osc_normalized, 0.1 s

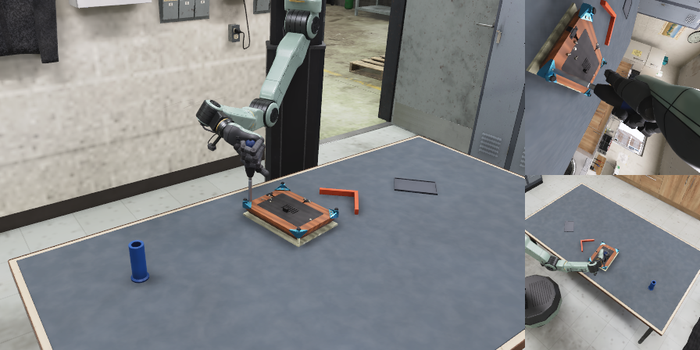R 784 -226 184, 93 3 -37, -6 100 -7, 0, tips 81 114 94, 28 39 88, 7 36 72, -16 35 61. Base. Camera 2132 -265 836, -90 5 -44, 5 100 1

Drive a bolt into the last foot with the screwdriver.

[0.001, 0.000, -0.009, 0.000, 0.000, 0.000, 1.00, 0.000, 0.000, 0.000, 0.000, 0.000, 0.000, 0.000, 0.000, 0.000, 0.000, 0.000, 0.000, 0.000, 0.000, 0.000]
